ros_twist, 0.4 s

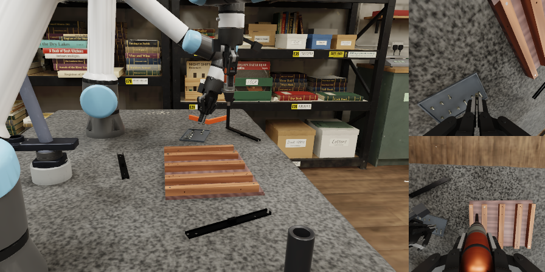R 504 136 253, 0 -1 -100, 3 -100 1, 34. L 442 319 88, -34 -12 -93, -59 -75 31, 2. Camera 337 -841 379, 9 95 -30, 100 -9 1

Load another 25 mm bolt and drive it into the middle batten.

right_twist: {linear: {x: -0.068, y: 0.141, z: 0.040}, angular: {x: -0.01, y: -0.01, z: -0.05}}
right_gripper: {position: 0.025}
left_twist: {linear: {x: 0.044, y: -0.035, z: 0.044}, angular: {x: -1.13, y: -0.05, z: -0.93}}
left_gripper: {position: 0.000}
